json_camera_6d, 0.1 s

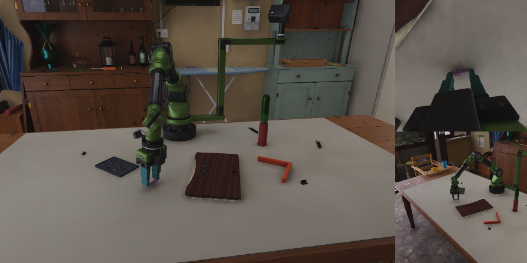R -161 162 910, -12 89 43, -57 29 -77, 39. Camera 507, 0 -93 -36
{"arm": {"position": [-0.161, 0.162, 0.910], "rotation": [0.812, 0.341, -0.474, -0.571, 0.292, -0.767], "gripper": 0.039}}

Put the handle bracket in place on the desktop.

{"arm": {"position": [-0.162, 0.160, 0.909], "rotation": [0.859, 0.387, -0.336, -0.466, 0.319, -0.825], "gripper": 0.036}}
